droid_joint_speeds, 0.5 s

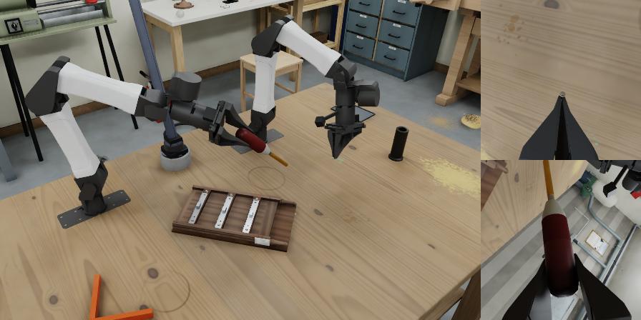R joints 56 -12 123 -6 103 43, 318 61 232, 72 64 -26, -39 69 61, 35. L joints -24 2 114 52 73 70, 379 344 94, 31 -18 -93, -95 -6 -30, 2. Camera 1027 -464 782, -67 47 -58, 59 81 -2

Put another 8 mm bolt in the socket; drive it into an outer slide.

[0.00, 0.00, 0.00, 0.00, 0.00, 0.00, 0.60, 0.45, -0.36, 0.47, -0.15, -0.11, 0.51, 1.00]
